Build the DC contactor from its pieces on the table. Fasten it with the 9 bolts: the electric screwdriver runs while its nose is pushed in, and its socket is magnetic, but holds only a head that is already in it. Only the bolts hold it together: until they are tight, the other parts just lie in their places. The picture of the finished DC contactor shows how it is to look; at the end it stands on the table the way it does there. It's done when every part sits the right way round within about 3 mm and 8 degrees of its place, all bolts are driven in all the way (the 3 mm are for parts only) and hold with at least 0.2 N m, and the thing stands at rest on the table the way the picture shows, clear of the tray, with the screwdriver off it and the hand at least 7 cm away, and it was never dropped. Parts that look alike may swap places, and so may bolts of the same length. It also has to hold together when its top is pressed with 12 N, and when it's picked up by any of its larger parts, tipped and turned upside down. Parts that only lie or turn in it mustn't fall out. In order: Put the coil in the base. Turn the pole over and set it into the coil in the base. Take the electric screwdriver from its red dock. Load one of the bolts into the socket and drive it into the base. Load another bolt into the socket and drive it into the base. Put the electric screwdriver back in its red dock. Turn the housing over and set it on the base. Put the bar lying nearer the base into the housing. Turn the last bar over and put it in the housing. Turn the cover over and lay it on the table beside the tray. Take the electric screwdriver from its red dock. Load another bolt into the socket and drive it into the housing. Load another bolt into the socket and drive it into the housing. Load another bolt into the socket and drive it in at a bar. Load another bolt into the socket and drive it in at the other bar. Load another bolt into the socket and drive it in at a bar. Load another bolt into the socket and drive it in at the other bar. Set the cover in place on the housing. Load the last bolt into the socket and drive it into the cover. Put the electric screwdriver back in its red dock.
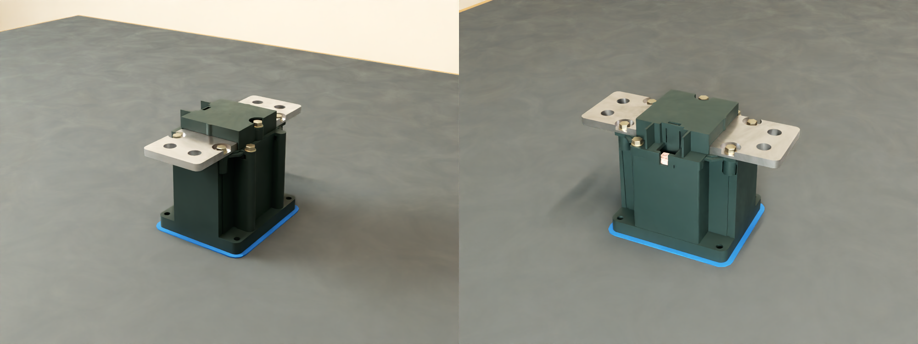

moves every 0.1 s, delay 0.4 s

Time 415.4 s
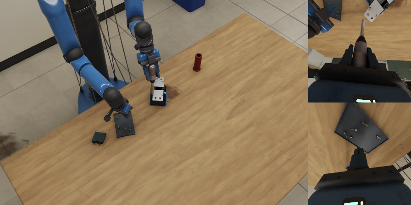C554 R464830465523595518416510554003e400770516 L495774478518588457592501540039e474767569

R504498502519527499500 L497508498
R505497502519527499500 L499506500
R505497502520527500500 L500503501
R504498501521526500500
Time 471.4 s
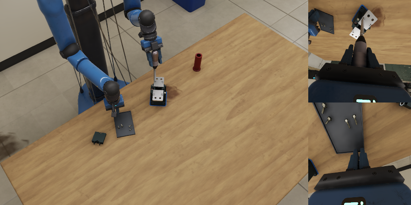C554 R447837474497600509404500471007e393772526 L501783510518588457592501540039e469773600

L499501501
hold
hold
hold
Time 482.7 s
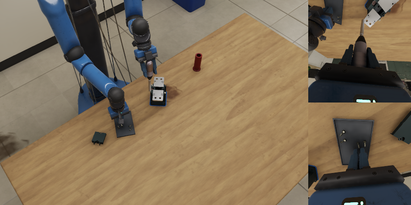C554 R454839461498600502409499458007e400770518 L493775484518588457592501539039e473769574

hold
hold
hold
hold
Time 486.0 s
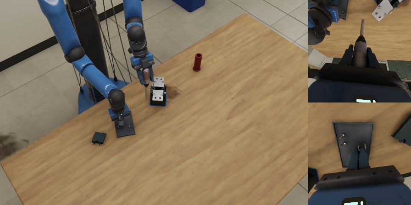C554 R455840460498600502408499460007e401770517 L490774474518589457592500540039e473765565

R501500498
R500500498
R500500499
R500500499
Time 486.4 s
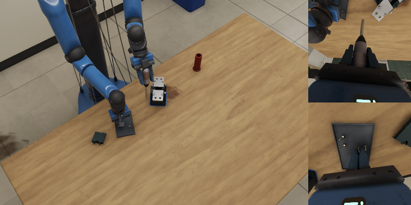C554 R455842459498600502408499460007e402770516 L490774474518589457592500540039e473765565

R500500499500501500492
R500500500
hold
hold
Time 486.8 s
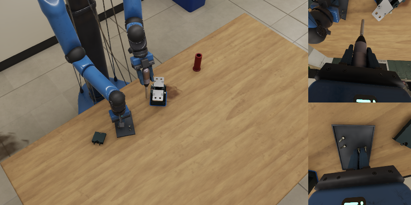C554 R455842459499600502409499460007e402770515 L490774474518589457592500540039e473765565

hold
hold
hold
hold
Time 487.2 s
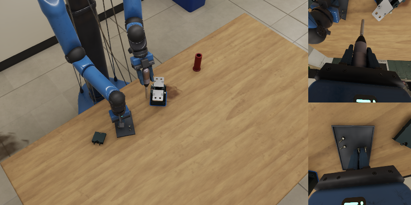C554 R455842458499600502408499461003e402770515 L490774474518589457592500540039e473765565

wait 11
R500499500 L498499499
R500497500 L494499496
R500490500 L489499493
R500483500 L485499490
R501479500501503499500 L486501489
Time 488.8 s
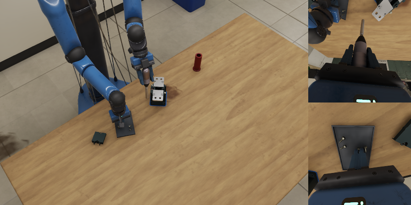C554 R455842458499600502408499460003e402770515 L490774474518589457592500540039e473765565

R502478501502508497500 L488504490
R503483502503516496500 L492506494
R504491503505524494500 L496506498
R505496503507528493500 L499505500
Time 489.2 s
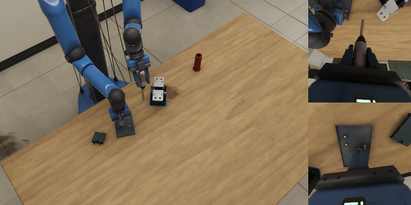C554 R455837458499600502408500461003e402770516 L485774470518589457591500540039e471764563

R506498504509530493500 L500503501
R506498504510530494500 L500501501
R506498503511530494500
R506498503512530495500
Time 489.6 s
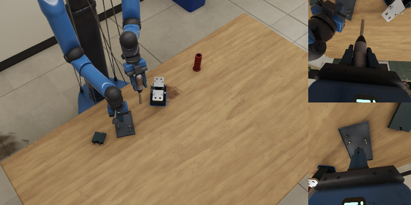C554 R457831459508599507401509489003e400770516 L483777467518589457591500540039e470764562

R506498503513530496500
R505498503514530496500
R506498504515529497500
R506498503516528498500
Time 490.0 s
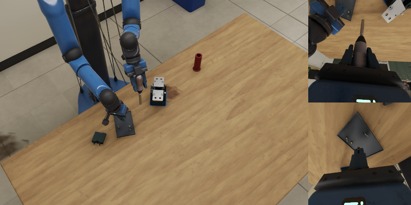C554 R460830460523596516409516537003e399770516 L483778467518589457592500540039e470764563

R505498503517528498500
R505498503517528498500
R505498503518527499500
R505497503520526499500
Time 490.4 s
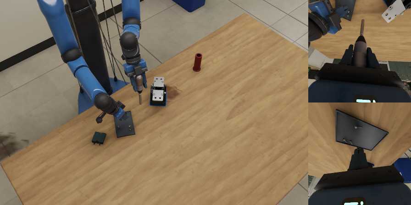C554 R462829462537590523436506576003e397770515 L483778467518589457592500540039e470764563

R506497503521526500500
R506498503521525500500
R505498502522524500500
R505497502523523501500
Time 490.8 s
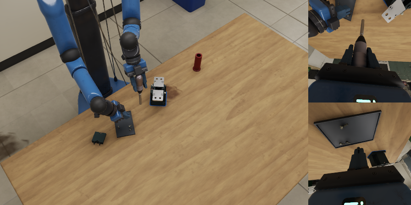C554 R465829463550582529473483595003e396771515 L483778467518589457592500540039e470764563

R505497503523523502500
R505497502524522502500
R505497502525521501500
R505497502525521502500
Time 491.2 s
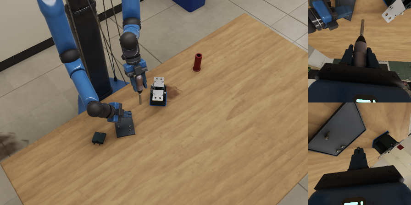C554 R467828464562571533509451587003e395771515 L483778467518589457592500540039e470764563

R504497502526520502500
R504496502527519502500
R505496501527518502500
R505497501527517502500
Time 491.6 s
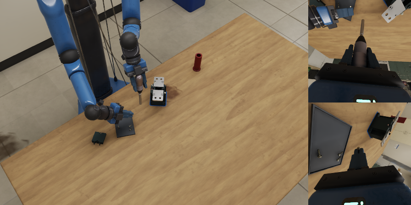C554 R469827465572559536536424555003e395770514 L483778467518589457592500540039e470764563

R504497502528516502500
R504496502529516503500
R505496501529515503500
R504497502529514502500
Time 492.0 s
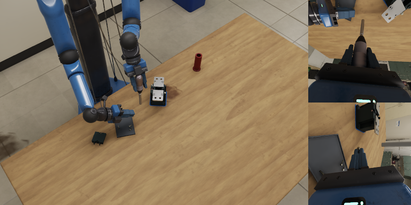C554 R471826465581547536548412507003e394770513 L483778467518589457592500540039e470764563

R504497502530514502500
R504497502530513502500
R504497501530512502500
R504497501531511502500
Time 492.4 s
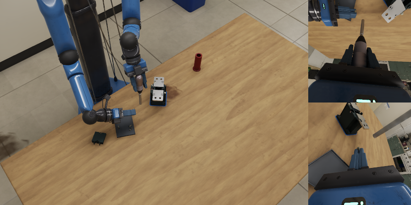C554 R473824466588534534547423457003e394770513 L483778467518589457592500540039e470764563

R503497501531510502500
R504497502528509502500
R506496504525507501500
R509495506518505500500
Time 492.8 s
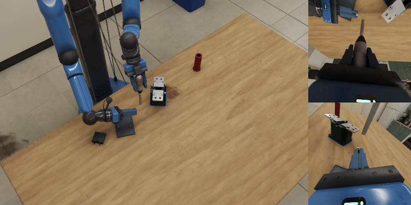C554 R475823466593522529536454419003e394770513 L483778467518589457592500540039e470764563

R510494508510503500500
R509495508505501500500
R506497507
R504497504500500500500
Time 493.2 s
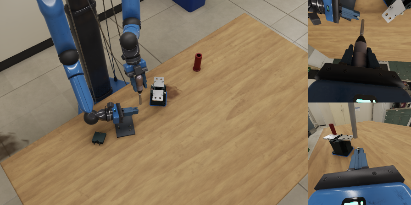C554 R478822468596513525526493404003e394770514 L483778467518589457592500540039e470764563

hold
hold
hold
hold
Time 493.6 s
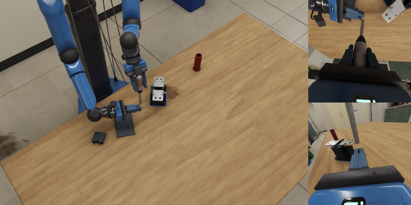C554 R481820471596511524525499403003e394771516 L483778467518589457592500540039e470764563

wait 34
L500501501
L500502501
L499503501
L499504501
L499503501
hold
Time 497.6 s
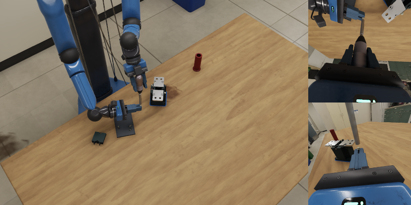C554 R481820471596511524524499403003e394771517 L483779467518589457592500540039e470764563

hold
L500500500
L500501500
hold
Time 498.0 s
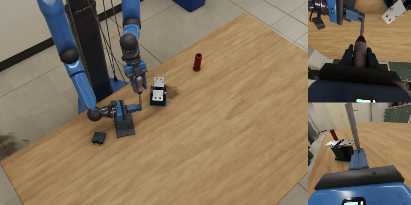C554 R481820471596511524524499403003e394771517 L483781468518589457592500540039e470765564

L500500500
L500501500
hold
L500500501
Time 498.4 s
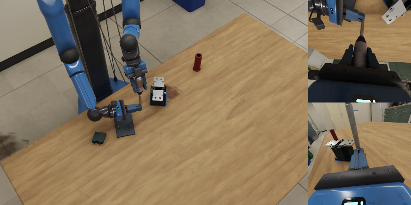C554 R481820471596512524524499403003e394771517 L483781467518589458592500540039e470765564

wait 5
L500501500
L500502500
L500503500
L500504500
L500504500
L500504500
hold
